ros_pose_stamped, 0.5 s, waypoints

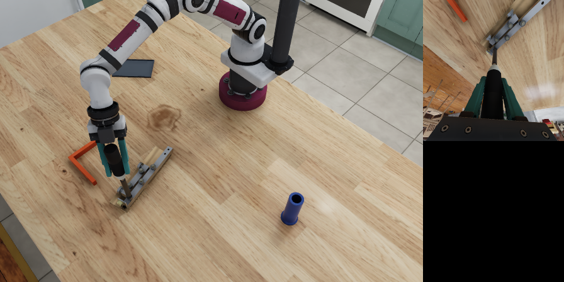R 552 81 187, 23 33 -91, -82 57 0, 33. Camera 710 585 940, -41 -43 -80, -72 69 0
pose: {position: {x: 0.5519, y: 0.0811, z: 0.1868}, orientation: {x: -0.454, y: 0.866, z: 0.097, w: 0.183}}
gripper: {position: 0.0331}

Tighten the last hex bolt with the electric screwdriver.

pose: {position: {x: 0.5520, y: 0.0809, z: 0.1819}, orientation: {x: -0.454, y: 0.867, z: 0.097, w: 0.183}}
gripper: {position: 0.0198}
